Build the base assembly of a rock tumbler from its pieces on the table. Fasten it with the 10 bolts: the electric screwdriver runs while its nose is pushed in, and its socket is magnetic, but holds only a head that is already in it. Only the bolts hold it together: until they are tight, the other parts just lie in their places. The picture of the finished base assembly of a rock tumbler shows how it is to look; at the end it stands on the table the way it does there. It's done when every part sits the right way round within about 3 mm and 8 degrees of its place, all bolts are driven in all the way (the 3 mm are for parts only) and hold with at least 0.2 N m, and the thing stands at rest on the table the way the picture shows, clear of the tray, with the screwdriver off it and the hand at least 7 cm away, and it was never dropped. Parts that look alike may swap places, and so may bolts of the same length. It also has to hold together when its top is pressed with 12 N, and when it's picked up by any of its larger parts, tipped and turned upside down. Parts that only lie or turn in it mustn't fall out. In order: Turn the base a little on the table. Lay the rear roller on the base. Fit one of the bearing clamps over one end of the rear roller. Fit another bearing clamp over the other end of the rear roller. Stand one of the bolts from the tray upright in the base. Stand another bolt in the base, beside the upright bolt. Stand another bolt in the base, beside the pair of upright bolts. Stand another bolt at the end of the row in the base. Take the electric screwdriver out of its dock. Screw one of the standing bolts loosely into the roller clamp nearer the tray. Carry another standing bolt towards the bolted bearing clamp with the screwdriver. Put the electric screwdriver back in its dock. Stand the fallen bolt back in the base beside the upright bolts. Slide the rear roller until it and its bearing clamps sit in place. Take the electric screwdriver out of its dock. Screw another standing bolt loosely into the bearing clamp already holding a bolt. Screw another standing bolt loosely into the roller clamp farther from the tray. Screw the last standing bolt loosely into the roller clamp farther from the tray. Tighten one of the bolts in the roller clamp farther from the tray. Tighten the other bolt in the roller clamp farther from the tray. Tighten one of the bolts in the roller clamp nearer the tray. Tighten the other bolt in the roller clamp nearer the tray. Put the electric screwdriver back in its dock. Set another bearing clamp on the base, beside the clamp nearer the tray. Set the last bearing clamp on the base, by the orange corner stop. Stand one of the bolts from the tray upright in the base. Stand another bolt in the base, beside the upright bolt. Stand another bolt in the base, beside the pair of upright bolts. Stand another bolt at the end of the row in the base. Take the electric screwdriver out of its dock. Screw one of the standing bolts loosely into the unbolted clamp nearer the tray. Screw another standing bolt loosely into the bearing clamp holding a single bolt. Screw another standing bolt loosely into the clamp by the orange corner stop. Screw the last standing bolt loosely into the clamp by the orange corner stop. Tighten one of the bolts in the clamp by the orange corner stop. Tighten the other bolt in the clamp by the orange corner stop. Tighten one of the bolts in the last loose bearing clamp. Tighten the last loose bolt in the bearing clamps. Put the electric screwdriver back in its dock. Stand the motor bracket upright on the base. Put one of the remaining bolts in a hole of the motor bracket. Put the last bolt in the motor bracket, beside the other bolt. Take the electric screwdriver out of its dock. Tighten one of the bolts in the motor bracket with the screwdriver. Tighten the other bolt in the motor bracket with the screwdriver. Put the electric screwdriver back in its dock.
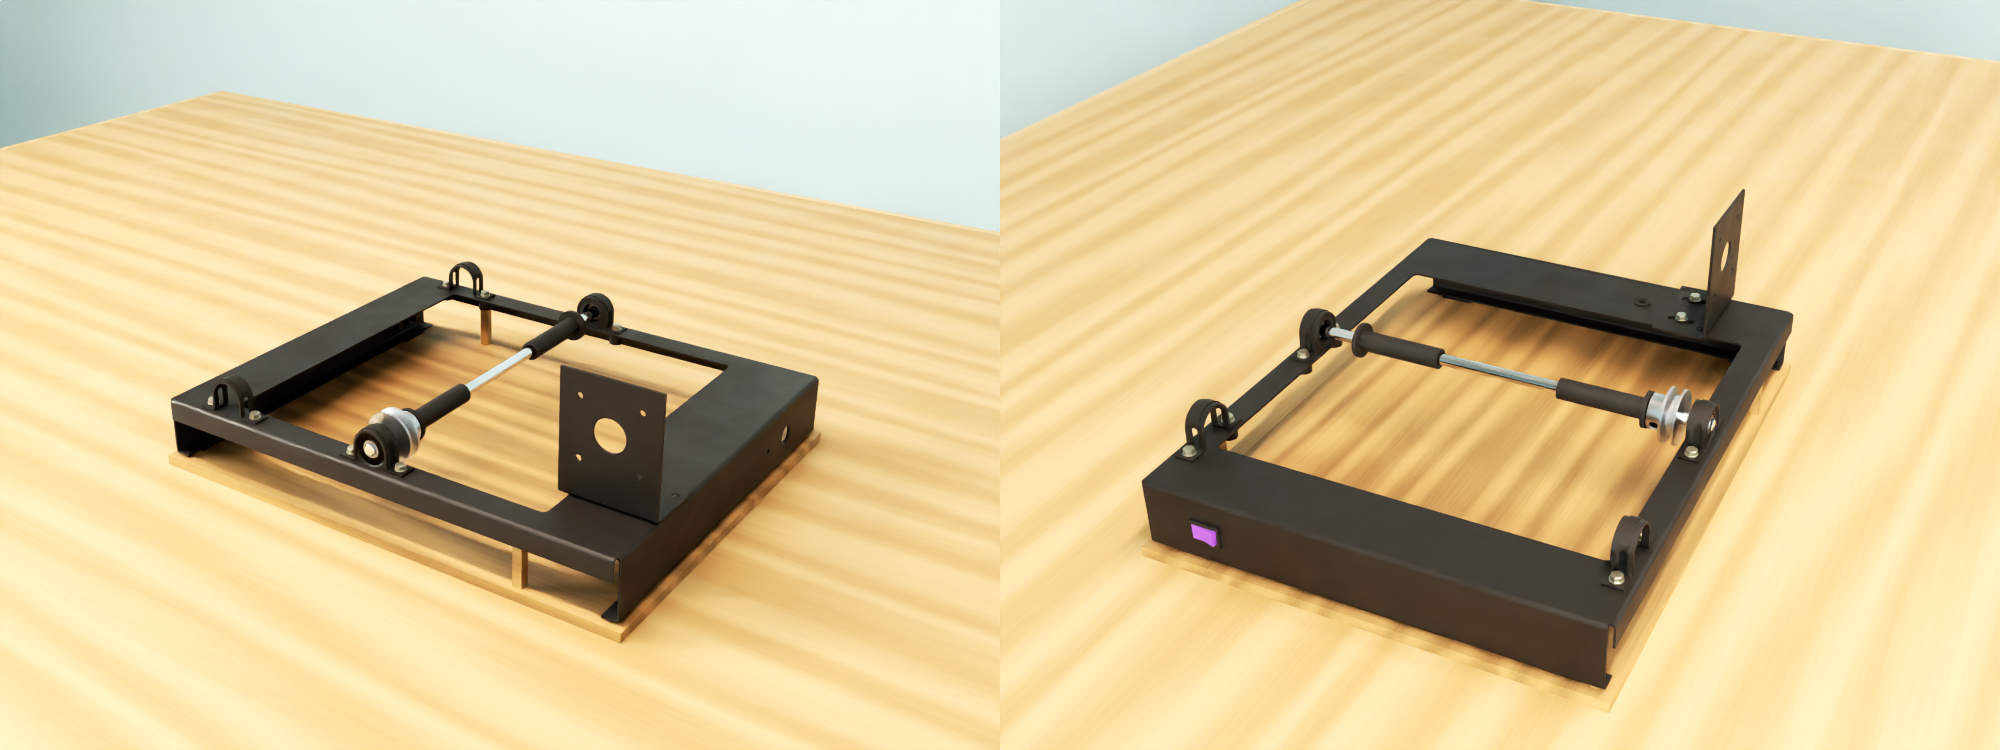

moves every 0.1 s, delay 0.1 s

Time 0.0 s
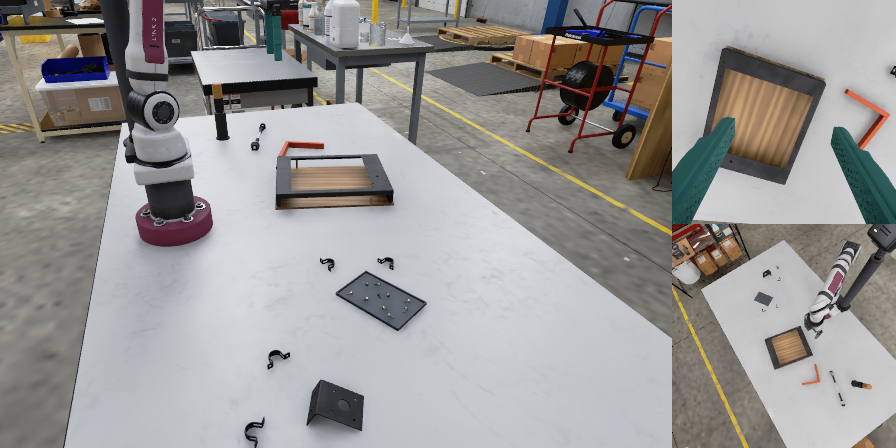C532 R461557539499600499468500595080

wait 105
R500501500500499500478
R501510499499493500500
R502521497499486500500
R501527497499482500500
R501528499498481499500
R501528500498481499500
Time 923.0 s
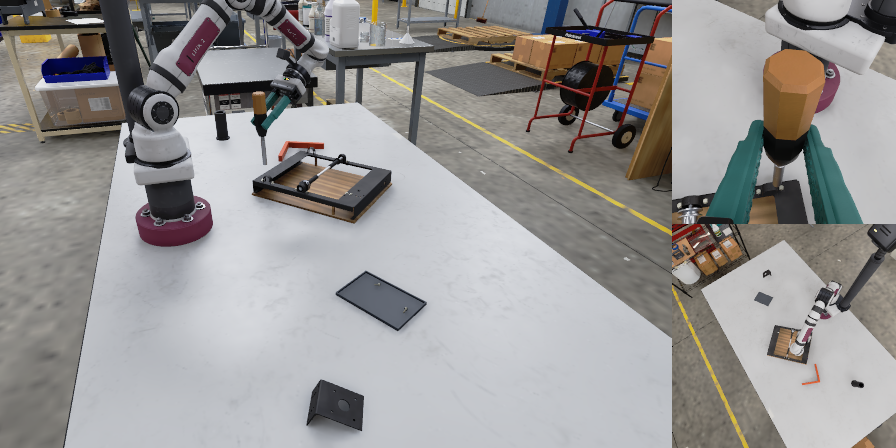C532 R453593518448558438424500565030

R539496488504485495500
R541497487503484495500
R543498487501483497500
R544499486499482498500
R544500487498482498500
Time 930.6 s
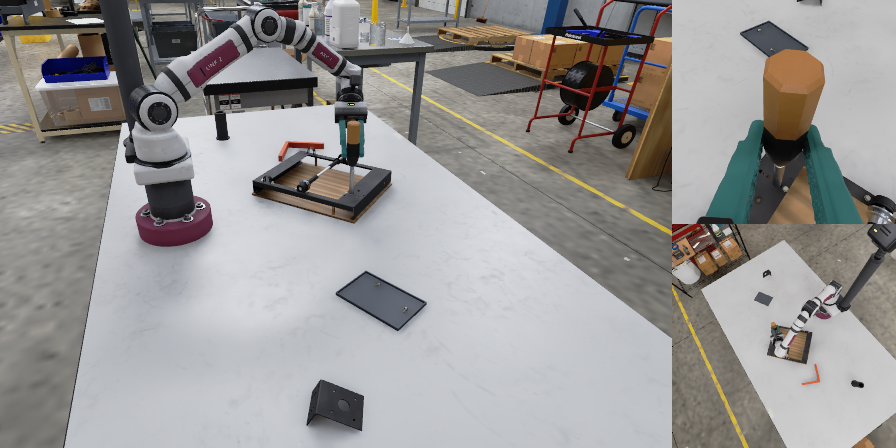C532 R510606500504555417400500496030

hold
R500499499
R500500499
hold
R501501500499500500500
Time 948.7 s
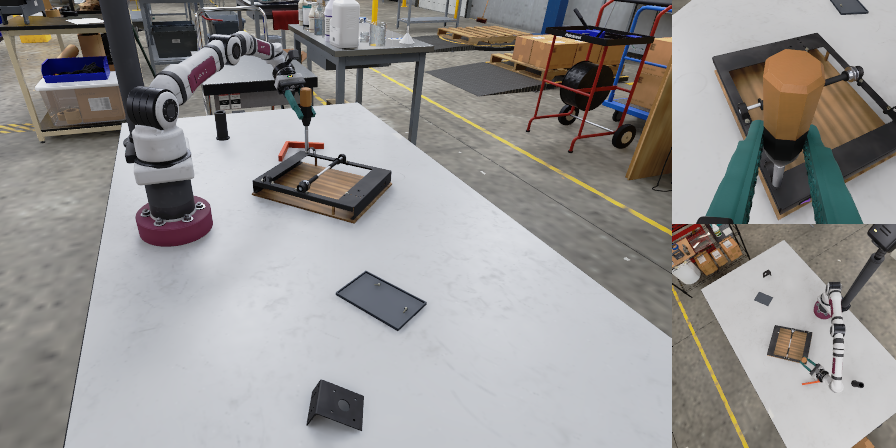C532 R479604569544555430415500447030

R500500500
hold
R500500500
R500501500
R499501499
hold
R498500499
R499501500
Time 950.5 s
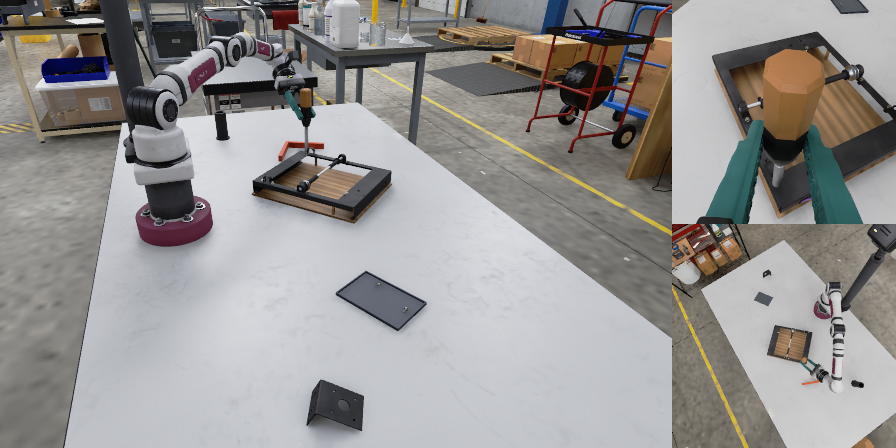C532 R479605569544555429415500447030

R500501498
hold
R499501500
R499500501
R499501501
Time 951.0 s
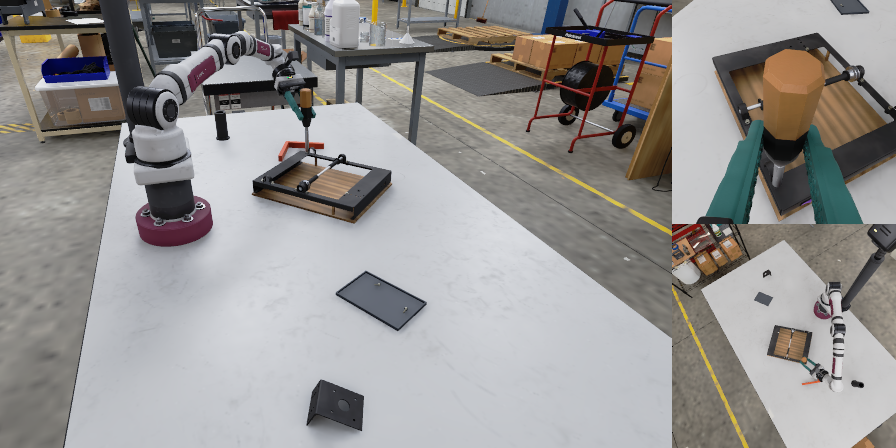C532 R480605569545555429415501447030

hold
hold
hold
hold
hold
hold
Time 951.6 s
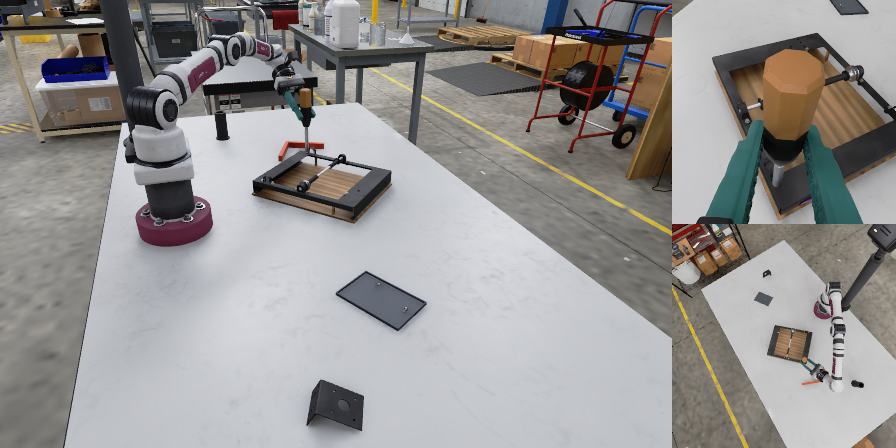C532 R479605569545555429415500447030

hold
hold
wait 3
R499500499
hold
R499501499
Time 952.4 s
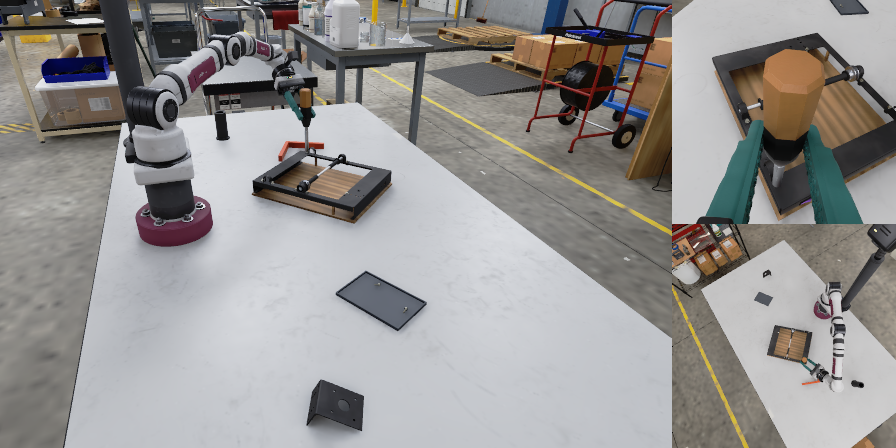C532 R479605569545555429415500447030

R499501500
R499500501
R499500502
R500501502
R501501502
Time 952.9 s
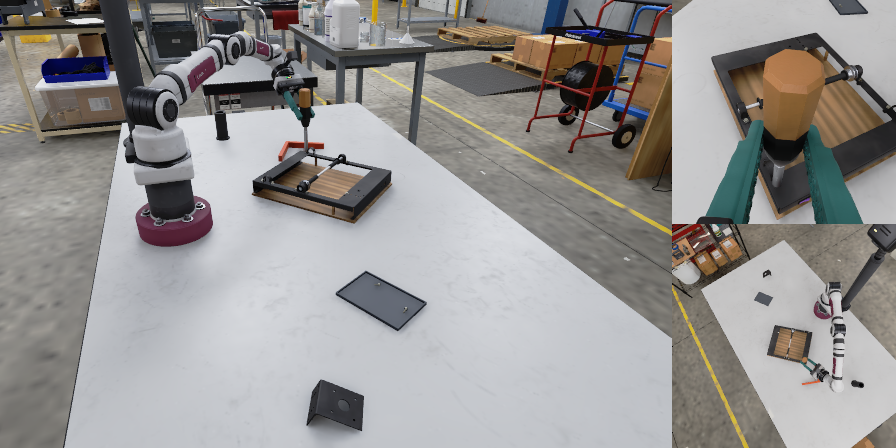C532 R479605569545555429415500447030

R502500501
R503500500
hold
R502501499
R501500498
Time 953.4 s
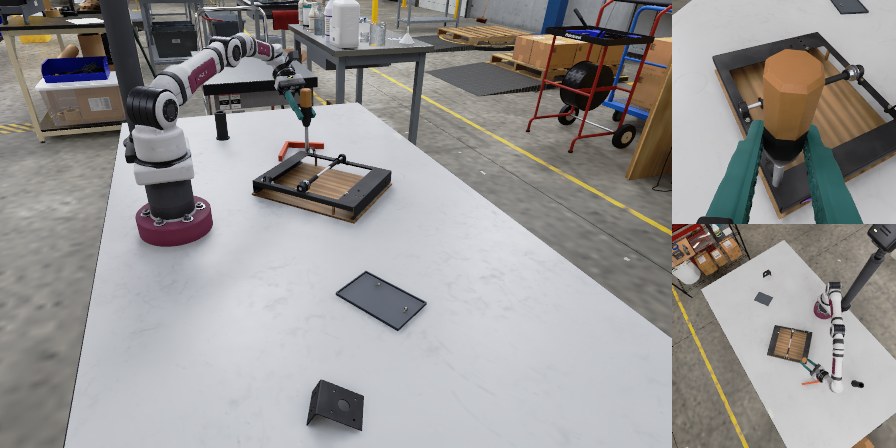C532 R480605569544555429415500447030

hold
R499500498
hold
R499501500
R499501501
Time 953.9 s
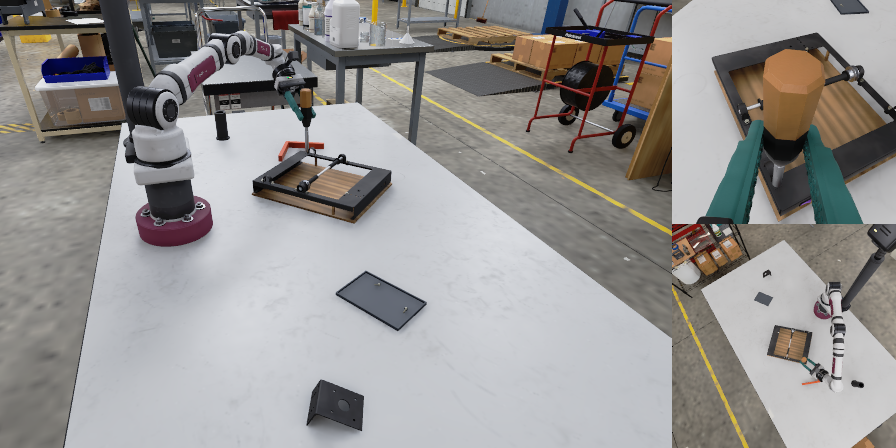C532 R480605568545555430415500447030

hold
R500500501
hold
hold
hold
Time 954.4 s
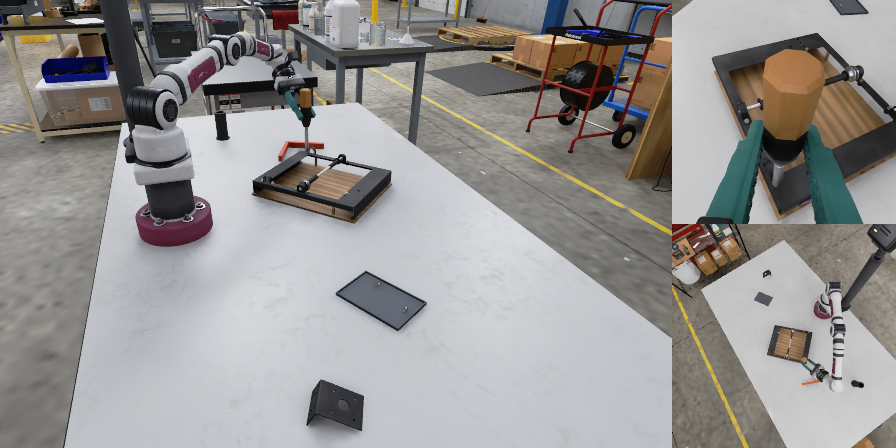C532 R479605569545555429415500447030

hold
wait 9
R499500500
R498501500
hold
R498500500
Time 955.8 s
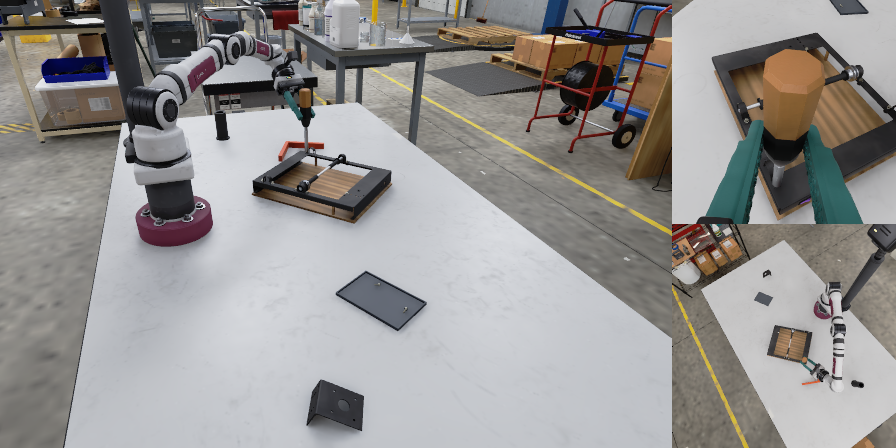C532 R479605569545555429415501447030

R499500501
R500500502
R501501502
hold
R502500501
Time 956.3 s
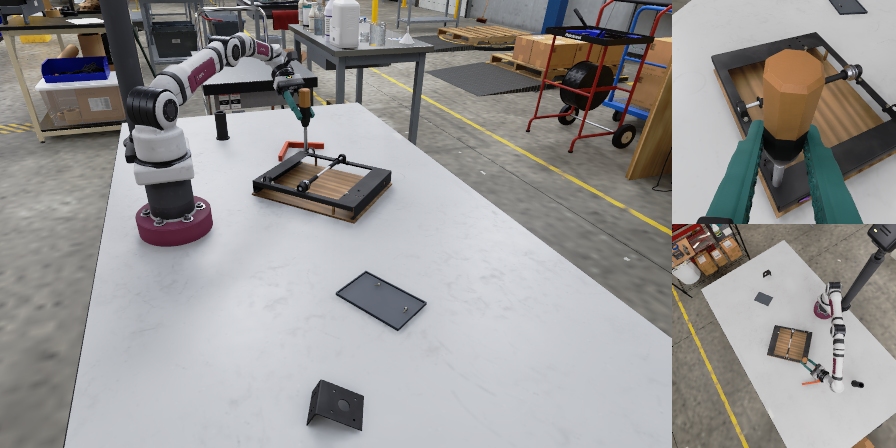C532 R479605569545555429415500447030

hold
R502500500
R501500499
hold
R500500498
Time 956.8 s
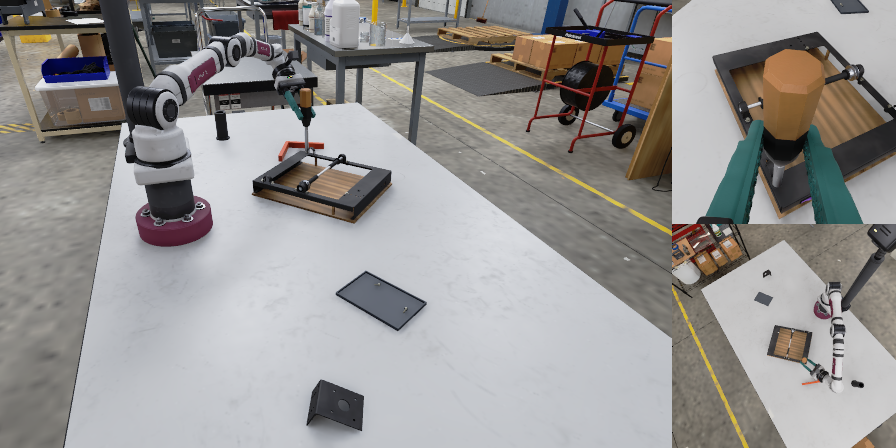C532 R479605569545555429415500447030

hold
hold
R499501500
R499501501
hold
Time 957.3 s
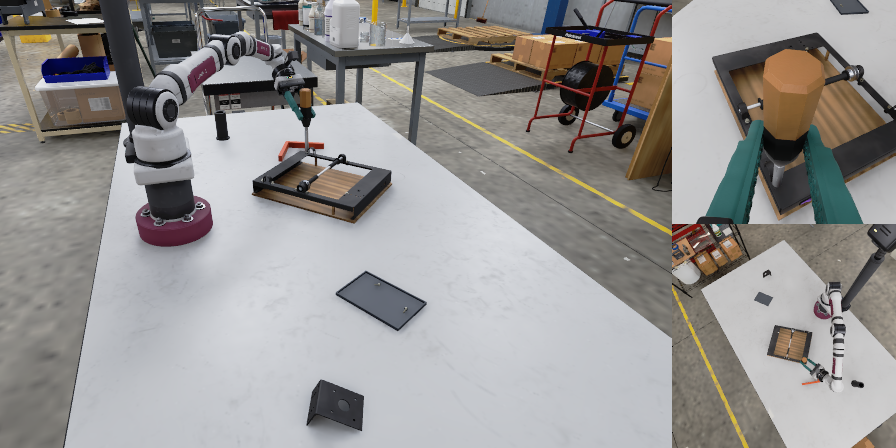C532 R479605569545555429415501447030

hold
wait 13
R499500499
R498500498
R498501499
R498500500
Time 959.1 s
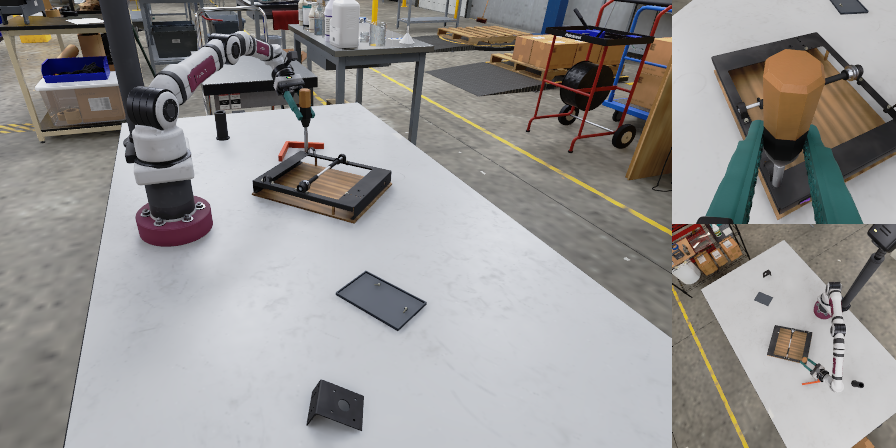C532 R479605569545555430415501447030

R498500501
R499501502
R500501502
R501501502
R502500501
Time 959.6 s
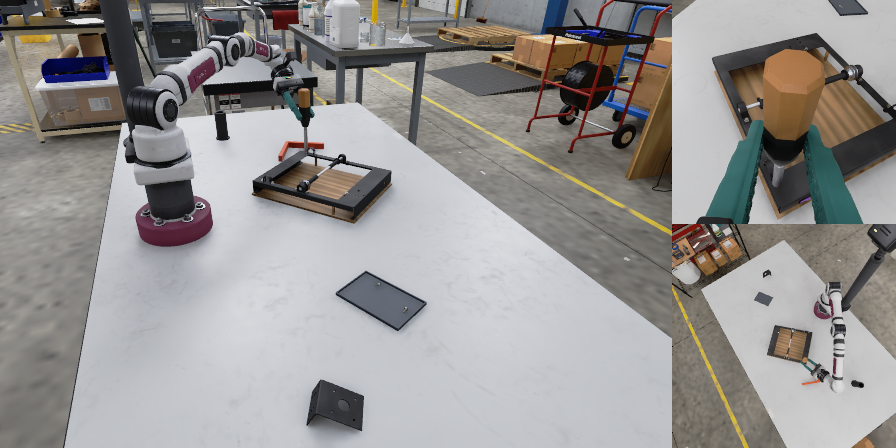C532 R479605569545554429415501447030

R502500501
R502500500
hold
R501500499
hold
